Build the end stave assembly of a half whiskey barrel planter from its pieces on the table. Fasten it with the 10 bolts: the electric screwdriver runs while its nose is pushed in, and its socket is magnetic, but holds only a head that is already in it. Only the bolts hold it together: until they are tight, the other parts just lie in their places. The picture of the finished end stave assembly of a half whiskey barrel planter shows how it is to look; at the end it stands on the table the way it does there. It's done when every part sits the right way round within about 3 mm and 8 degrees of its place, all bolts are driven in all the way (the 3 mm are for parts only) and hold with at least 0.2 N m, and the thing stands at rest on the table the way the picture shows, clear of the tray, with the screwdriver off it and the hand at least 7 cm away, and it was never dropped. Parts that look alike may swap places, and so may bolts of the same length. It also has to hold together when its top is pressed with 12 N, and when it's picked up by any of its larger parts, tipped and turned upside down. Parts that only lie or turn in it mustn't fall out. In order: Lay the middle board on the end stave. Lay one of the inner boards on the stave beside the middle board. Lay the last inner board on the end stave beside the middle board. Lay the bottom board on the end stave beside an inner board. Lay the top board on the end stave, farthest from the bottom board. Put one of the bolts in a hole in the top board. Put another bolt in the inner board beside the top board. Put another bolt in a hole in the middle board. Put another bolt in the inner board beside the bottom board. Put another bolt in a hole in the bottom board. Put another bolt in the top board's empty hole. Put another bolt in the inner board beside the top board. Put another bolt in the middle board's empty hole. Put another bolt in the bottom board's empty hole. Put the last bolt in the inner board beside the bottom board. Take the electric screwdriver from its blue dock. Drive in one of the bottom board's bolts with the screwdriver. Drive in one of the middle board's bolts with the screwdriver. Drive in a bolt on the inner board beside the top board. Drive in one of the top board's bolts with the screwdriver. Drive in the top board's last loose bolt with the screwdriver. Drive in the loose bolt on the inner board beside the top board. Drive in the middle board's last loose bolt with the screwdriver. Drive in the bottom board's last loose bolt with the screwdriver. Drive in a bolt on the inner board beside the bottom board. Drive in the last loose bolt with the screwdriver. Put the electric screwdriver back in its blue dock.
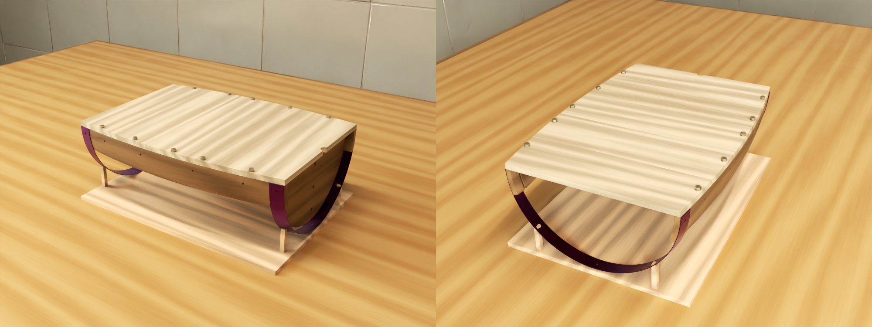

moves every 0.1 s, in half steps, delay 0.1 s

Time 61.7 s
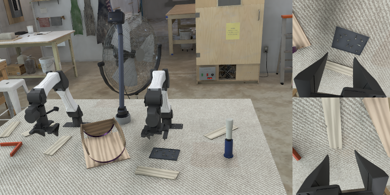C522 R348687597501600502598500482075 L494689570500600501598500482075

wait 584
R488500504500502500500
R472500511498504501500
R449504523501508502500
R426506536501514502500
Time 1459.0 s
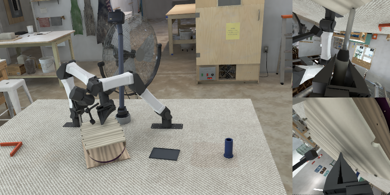C522 R417684613519568429533563570000 L379658624434528570427498432029

hold
hold
hold
hold
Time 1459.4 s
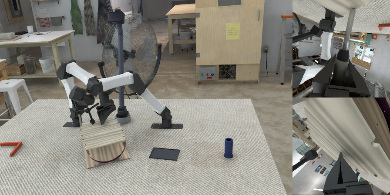C522 R417684613519568429533563570000 L379658624434528570427498432029

hold
hold
hold
hold
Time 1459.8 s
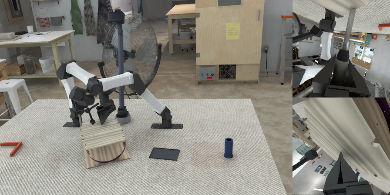C522 R417684613519568429533563570000 L379658624434528570427498432029

hold
hold
hold
hold
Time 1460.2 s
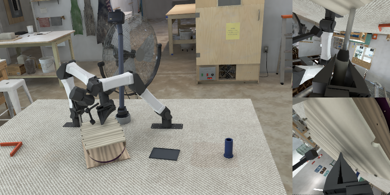C522 R417684613519568429533563570000 L379658624434528570427498432029

hold
hold
hold
hold
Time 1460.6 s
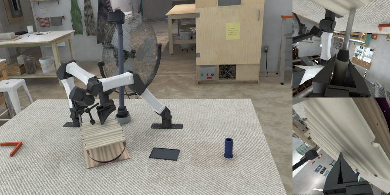C522 R417684613519568429533563570000 L379658624434528570427498432029

hold
hold
hold
hold
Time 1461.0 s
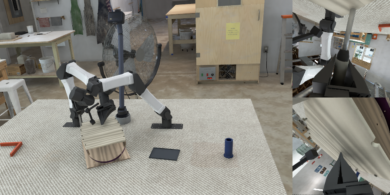C522 R417684613519568429533563570000 L379659624434528570427498432029

hold
hold
hold
hold
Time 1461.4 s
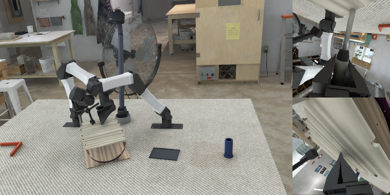C522 R417684613519568429533563570000 L379659624434528570427498432029

hold
hold
hold
hold
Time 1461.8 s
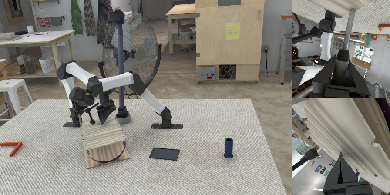C522 R417684613519568429533563570000 L379659624434528570427498432029

hold
hold
hold
hold
